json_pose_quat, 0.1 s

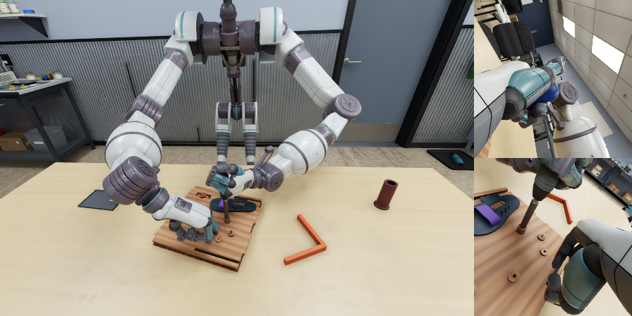R 862 -30 52, 1 -1 -100, 0 100 -1, 2, tips 24 42 133, 27 74 135, 8 54 93. L 758 -26 220, 0 -93 37, -100 -1 -2, 0, tips 86 -117 98, 31 -42 88, 7 -42 72. Base. Camera 1233 127 550, -85 -9 -52, -8 100 -3
{"right": {"position": [0.862, -0.030, 0.052], "rotation": [0.003, 0.000, 1.000, -0.004], "gripper": 0.002, "thumb": [0.024, 0.042, 0.133], "index": [0.027, 0.074, 0.135], "middle": [0.008, 0.054, 0.093]}, "left": {"position": [0.758, -0.026, 0.220], "rotation": [0.577, 0.393, -0.404, 0.591], "gripper": 0.000, "thumb": [0.086, -0.117, 0.098], "index": [0.031, -0.042, 0.088], "middle": [0.007, -0.042, 0.072]}, "base": [0.000, 0.000, 0.000]}

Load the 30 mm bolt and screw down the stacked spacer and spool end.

{"right": {"position": [0.863, -0.030, 0.051], "gripper": 0.001, "index": [0.026, 0.074, 0.135], "middle": [0.008, 0.055, 0.093]}, "left": {"position": [0.759, -0.025, 0.216], "rotation": [0.581, 0.390, -0.399, 0.593], "thumb": [0.084, -0.118, 0.098], "index": [0.032, -0.042, 0.081], "middle": [0.008, -0.045, 0.070]}}
